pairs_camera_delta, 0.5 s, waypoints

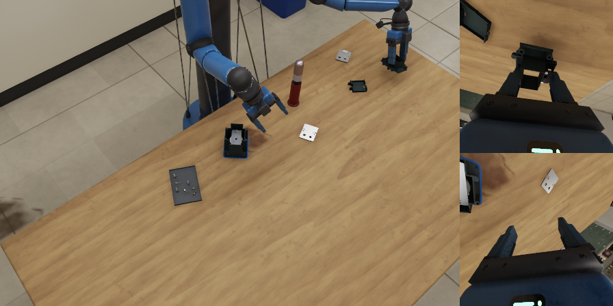R 145 -114 1511, 52 49 70, 77 -62 -14, 84. L 683 -384 1837, 9 87 48, 84 -33 44, 57. Base. Camera 1359, -1 -58 -81

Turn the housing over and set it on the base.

R: position x=+96 y=-59 z=-18 rotation rx=+26.1 ry=+16.9 rz=-15.1 grip=+3 | L: position x=-73 y=+34 z=-76 rotation rx=-19.7 ry=-8.5 rz=+2.8 grip=-10 | base forward=+0 left=+0 turn_left=+0.0
